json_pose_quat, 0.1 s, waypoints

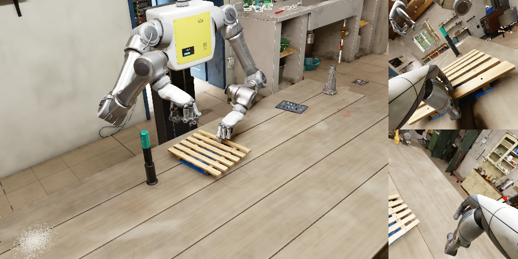R 582 -401 301, 0 0 -100, 91 43 0, 23, tips 15 24 122, 17 78 123, 6 47 80, -11 43 71. L 434 -103 29, 1 -26 -97, -23 94 -26, 9, tips 17 -33 122, 18 -68 123, 7 -49 68, -11 -46 60. Base. Camera 1455 -977 876, -71 50 -50, 61 79 -7
{"right": {"position": [0.582, -0.401, 0.301], "rotation": [0.001, -0.536, -0.844, -0.001], "gripper": 0.023, "thumb": [0.015, 0.024, 0.122], "index": [0.017, 0.078, 0.123], "middle": [0.006, 0.047, 0.080], "ring": [-0.011, 0.043, 0.071]}, "left": {"position": [0.434, -0.103, 0.029], "rotation": [0.011, 0.117, -0.984, 0.132], "gripper": 0.009, "thumb": [0.017, -0.033, 0.122], "index": [0.018, -0.068, 0.123], "middle": [0.007, -0.049, 0.068], "ring": [-0.011, -0.046, 0.060]}, "base": [0.000, 0.000, 0.000]}

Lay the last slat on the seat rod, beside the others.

{"right": {"rotation": [-0.002, -0.542, -0.841, 0.000], "gripper": 0.022, "middle": [0.006, 0.047, 0.081], "ring": [-0.011, 0.043, 0.072]}, "left": {"position": [0.434, -0.103, 0.030], "gripper": 0.000, "thumb": [0.017, -0.038, 0.121], "index": [0.019, -0.062, 0.121]}, "base": [0.000, 0.001, 0.000]}
